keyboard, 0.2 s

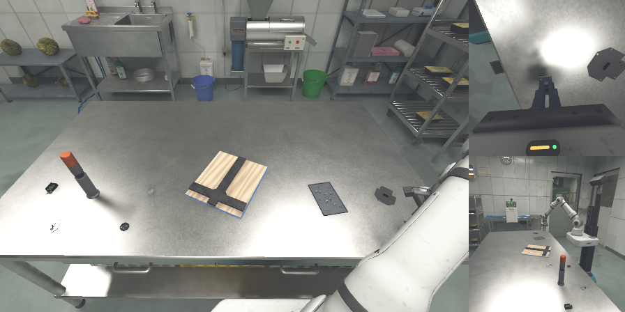R 600 678 397, 0 100 1, 13 -1 99, 7. Base. Head 0 43. Camera 731, 0 69 73, 100 0 0

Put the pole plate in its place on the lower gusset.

> a22 r13 w14 k1 q3 j1 x7
